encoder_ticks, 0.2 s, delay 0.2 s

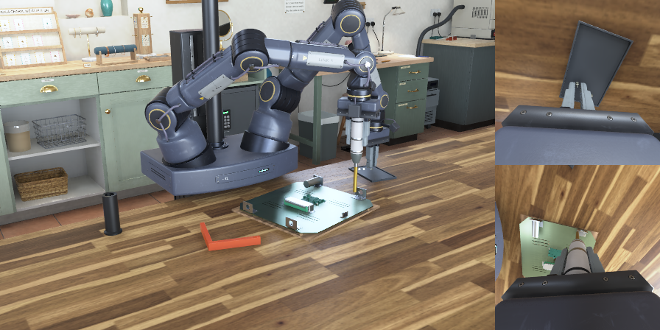R joints -37 68 33 57 -41 82 -50, 416 227 189, -1 0 -100, 86 50 0, 35. L joints 7 35 -63 121 46 29 82, 231 472 28, 0 0 -100, 2 -100 0, 10. Torso joints 482. Base. Camera 1546 -836 614, -81 50 -31, 53 85 -2
1626,2822,2425,2696,1577,2980,1478,35,2131,2449,1333,3427,2575,2383,2982,10,482,0,0,2048

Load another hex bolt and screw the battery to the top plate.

1624,2827,2423,2691,1576,2979,1478,0,2158,2460,1362,3423,2595,2369,2966,10,482,0,0,2048
